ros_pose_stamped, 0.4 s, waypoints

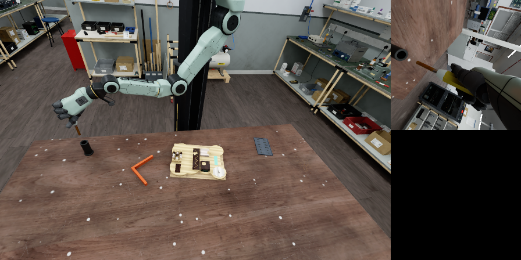R -199 -786 1047, -80 -49 -35, 55 -83 -8, 0, tips 79 115 95, 29 61 105, 7 51 89, -15 47 79. Base. Camera 687 -853 1592, -47 56 -68, 71 70 9
pose: {position: {x: -0.1994, y: -0.7855, z: 1.0468}, orientation: {x: 0.779, y: 0.257, z: -0.556, w: 0.133}}
gripper: {position: 0.0000}
thumb: {thumb_x: 0.0789, thumb_y: 0.1152, thumb_z: 0.0947}
index: {index_x: 0.0287, index_y: 0.0610, index_z: 0.1047}
middle: {middle_x: 0.0070, middle_y: 0.0506, middle_z: 0.0891}
ring: {ring_x: -0.0151, ring_y: 0.0473, ring_z: 0.0788}
base: {forward: 0.0000, left: 0.0000, turn_left: 0.000}

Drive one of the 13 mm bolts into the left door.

pose: {position: {x: -0.1738, y: -0.7907, z: 1.0484}, orientation: {x: 0.777, y: 0.271, z: -0.550, w: 0.143}}
thumb: {thumb_x: 0.0787, thumb_y: 0.1140, thumb_z: 0.0956}
index: {index_x: 0.0287, index_y: 0.0583, index_z: 0.1014}
middle: {middle_x: 0.0071, middle_y: 0.0502, middle_z: 0.0848}
ring: {ring_x: -0.0161, ring_y: 0.0481, ring_z: 0.0756}
base: {forward: -0.0202, left: -0.0005, turn_left: 0.053}
